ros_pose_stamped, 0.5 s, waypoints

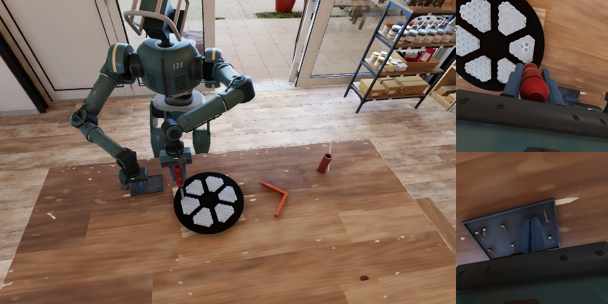R 493 -105 15, 0 0 -100, 21 -98 0, 2. L 557 110 202, 26 6 -96, 24 -97 1, 30. Base. Camera 1100 282 983, -66 1 -75, -2 100 4
right_pose: {position: {x: 0.4935, y: -0.1050, z: 0.0150}, orientation: {x: -0.995, y: -0.103, z: 0.001, w: 0.002}}
right_gripper: {position: 0.0015}
left_pose: {position: {x: 0.5571, y: 0.1104, z: 0.2016}, orientation: {x: -0.984, y: -0.118, z: -0.133, w: 0.013}}
left_gripper: {position: 0.0296}
base: {forward: 0.0000, left: 0.0000, turn_left: 0.000}

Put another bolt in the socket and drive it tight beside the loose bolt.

right_pose: {position: {x: 0.4937, y: -0.1050, z: 0.0140}, orientation: {x: -0.995, y: -0.104, z: 0.002, w: 0.002}}
right_gripper: {position: 0.0000}
left_pose: {position: {x: 0.5582, y: 0.1102, z: 0.2006}, orientation: {x: -0.984, y: -0.122, z: -0.129, w: 0.015}}
left_gripper: {position: 0.0000}
base: {forward: -0.0001, left: -0.0001, turn_left: 0.000}
